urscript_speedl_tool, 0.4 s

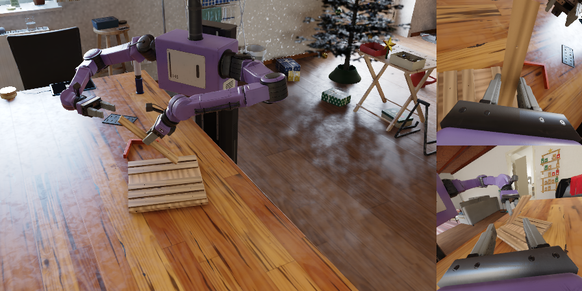R -453 770 1541, 86 0 -52, -52 0 -86, 58. L -268 816 1406, -65 72 23, 17 -15 97, 36. Base. Camera 987, 0 52 86, 100 0 0

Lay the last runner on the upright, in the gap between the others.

speedl(in_tool([0.000, 0.000, 0.000, 0.00, 0.00, 0.00]), a=5) # right
rq_move(99) # right
speedl(in_tool([-0.072, -0.036, 0.020, 0.22, -0.62, -0.25]), a=5) # left
rq_move(185) # left
set_base([0.000, 0.000, 0.000])
